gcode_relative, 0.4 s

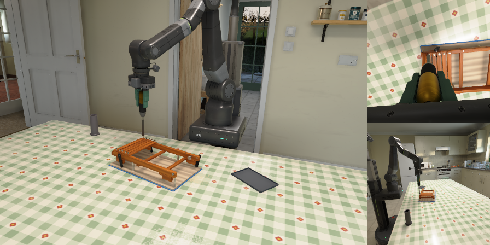R 419 -258 226, -1 0 -100, 24 97 0, 29. Base. Camera 1383 274 504, -90 -32 -31, -34 94 3

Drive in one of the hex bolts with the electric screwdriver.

G91 G1 X0.0 Y0.8 Z-3.9 A0.0 B0.0 C0.0 S19.3
